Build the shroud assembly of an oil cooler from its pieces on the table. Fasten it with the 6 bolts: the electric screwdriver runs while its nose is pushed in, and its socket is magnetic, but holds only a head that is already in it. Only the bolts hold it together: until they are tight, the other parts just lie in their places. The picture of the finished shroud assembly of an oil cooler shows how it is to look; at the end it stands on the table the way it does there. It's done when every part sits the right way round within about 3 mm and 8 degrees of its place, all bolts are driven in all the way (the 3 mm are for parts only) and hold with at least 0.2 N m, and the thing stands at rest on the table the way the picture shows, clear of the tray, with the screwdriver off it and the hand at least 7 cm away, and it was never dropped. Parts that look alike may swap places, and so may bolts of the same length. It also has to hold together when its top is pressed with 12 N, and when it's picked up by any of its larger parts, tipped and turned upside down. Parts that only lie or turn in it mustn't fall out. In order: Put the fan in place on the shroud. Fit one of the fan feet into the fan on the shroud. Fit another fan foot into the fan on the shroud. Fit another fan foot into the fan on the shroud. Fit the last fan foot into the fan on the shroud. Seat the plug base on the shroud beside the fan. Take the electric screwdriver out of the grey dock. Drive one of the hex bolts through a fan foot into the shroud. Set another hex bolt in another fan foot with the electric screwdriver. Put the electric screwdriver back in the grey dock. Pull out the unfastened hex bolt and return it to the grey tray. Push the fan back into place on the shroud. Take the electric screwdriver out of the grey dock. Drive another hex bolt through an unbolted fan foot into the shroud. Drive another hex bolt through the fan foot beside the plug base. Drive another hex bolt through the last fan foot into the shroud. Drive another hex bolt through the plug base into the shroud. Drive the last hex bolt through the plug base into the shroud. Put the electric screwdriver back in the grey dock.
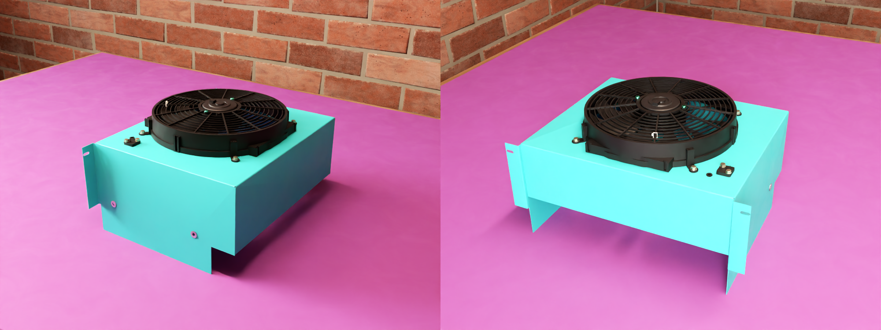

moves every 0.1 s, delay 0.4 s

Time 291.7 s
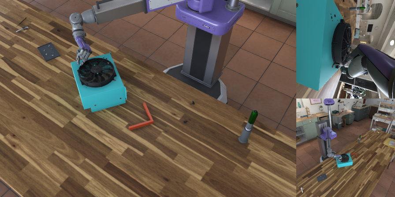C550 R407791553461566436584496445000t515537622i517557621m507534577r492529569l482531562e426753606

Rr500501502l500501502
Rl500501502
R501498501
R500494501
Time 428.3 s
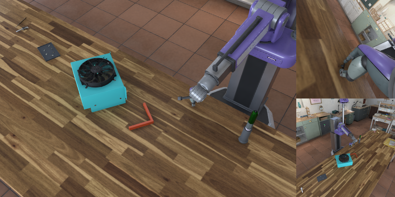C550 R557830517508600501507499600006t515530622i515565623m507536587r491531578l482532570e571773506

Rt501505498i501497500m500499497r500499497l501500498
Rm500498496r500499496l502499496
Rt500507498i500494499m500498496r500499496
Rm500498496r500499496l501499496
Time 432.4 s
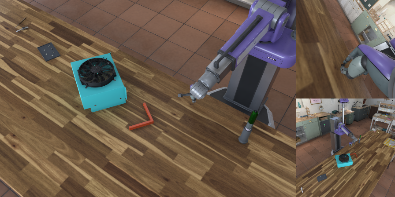C550 R557825517508600501507499600000t515537621i516564622m507533574r492529567l483531560e572768506

R484489508505481504500t501506498
R482490509505481504500
R480490510506481504500
R479490511506481504500
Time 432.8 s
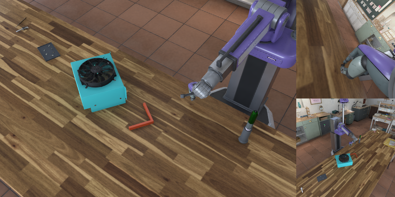C550 R553821519503600507485493599000t516537622i516564622m507533574r492529567l483531560e576765506

R477490512506481504500
R476490512507481504500
R475491512507482504500t500506498
R473491513507482504500
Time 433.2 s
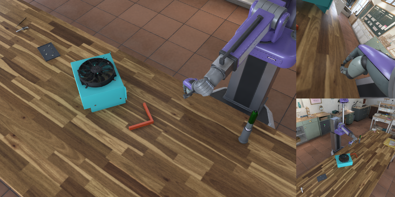C550 R545816523496599515459485590000t516537622i516564622m507533574r492529567l483531560e578764510

R472491514508482504500
R471491514508481505500
R471491515508482505500
R471491515508482504500
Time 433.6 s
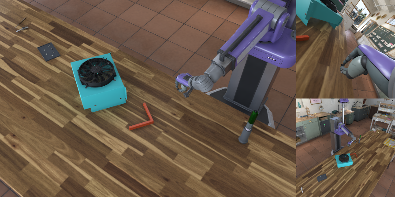C550 R535812528487597522438475574000t516537622i516564622m507533574r492529567l483531560e578764516

R470492515509482504500
R469492515509482504500
R470493515509482504500
R470493516509482504500
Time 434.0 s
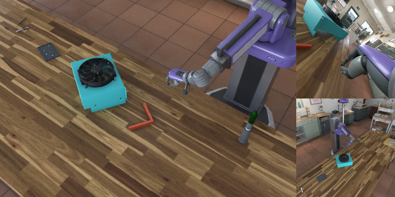C550 R522808534475593528423463552000t516537622i516564622m507533574r492529567l483531560e576765525

R470493517508482504500
R469492517508482504500
R469492516509483504500
R469491516509483504500
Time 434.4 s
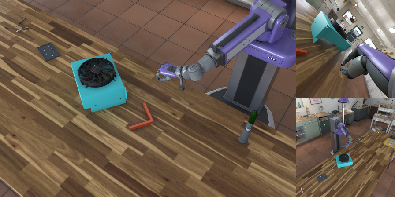C550 R509805540463587533414455525000t516537622i516564622m507533574r492529567l483531560e571766534

R469491516509482504500
R469491516509482504500
R470492516508482503500
R471494516508482502500
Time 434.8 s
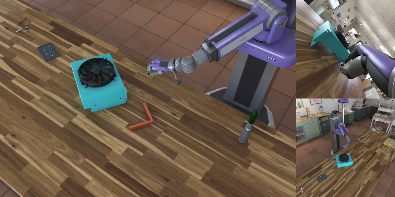C550 R496802547452581533414450497000t516537622i516564622m507533574r492529567l483531560e565766546

R472494516508482502500
R476495514507485502500
R481496512505488502500
R482495510504489502500t500506498
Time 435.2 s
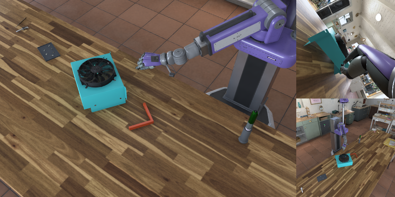C550 R483798553441575529420449469000t516537622i516564622m507533574r492529567l483531560e556766558

R479495511505487502500
R475493514506484503500
R473492515507483504500
R474492514507483505500
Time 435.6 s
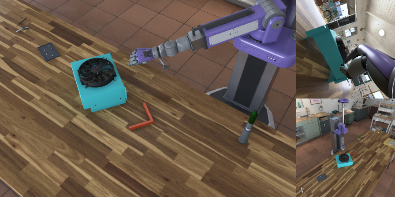C550 R473797558433571524430451448000t516537622i516563622m507533574r492529567l483531560e548766568

R475494514508482504500
R476495513509482504500
R476497513509482503500
R478498512509483503500
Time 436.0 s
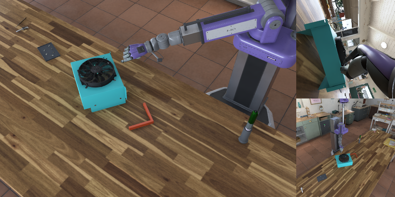C550 R462794563426566514446455429000t515537622i516563622m507533574r492529567l483531560e536765581

R479499512509483503500
R480498511509483503500
R481498509509483502500
R482498508510483502500
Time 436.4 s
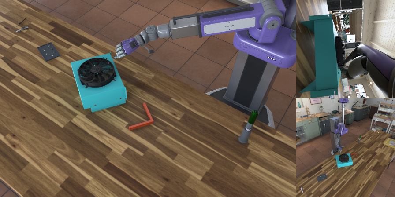C550 R452792568421561503469463413000t515537622i516563622m507533574r492529567l483531560e522764593

R483499507510483503500
R486499506509483503500
R488500505508482502500
R490502504508482502500
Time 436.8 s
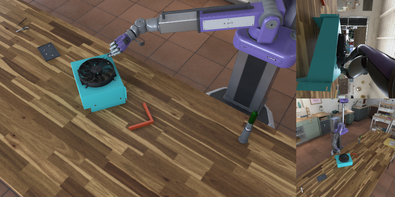C550 R444792572419558491493475403000t515537622i516563622m507533574r492529567l483531560e507762602

R493503503508484501500
R496502502506488501500
R498501501504493500500
R500500501501497500500
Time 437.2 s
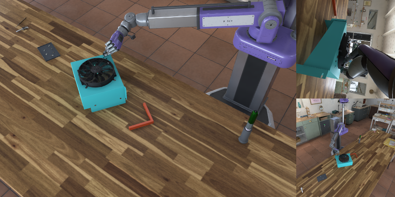C550 R438792574421557478519488402000t515537622i516563622m507533574r492529567l483531560e493760609

hold
R501499500500500500500
hold
hold
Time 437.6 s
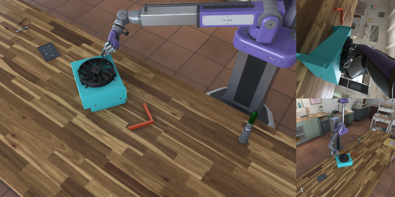C550 R436794575424558471534496406000t515537622i516563622m507533574r492529567l483531560e488759611

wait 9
Rt501506498
hold
hold
hold
hold
hold
